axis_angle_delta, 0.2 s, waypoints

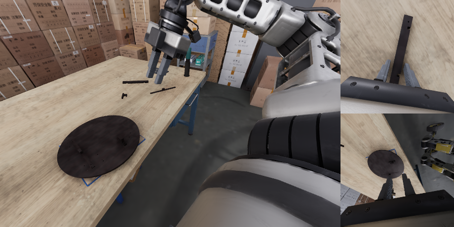R 383 -289 294, 17 35 -92, -98 3 -17, 27. L 628 248 16, 17 30 -94, 87 -50 0, 37. Base. Head -46 40. Camera 99 -61 459, 53 -55 -64, -72 -70 0

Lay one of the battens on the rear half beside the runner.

right rotation: -0.36 0.35 0.86 0.2
left position: 0.0 0.0 0.0; gripper: 2.8
base: 0.0 0.0 0.0
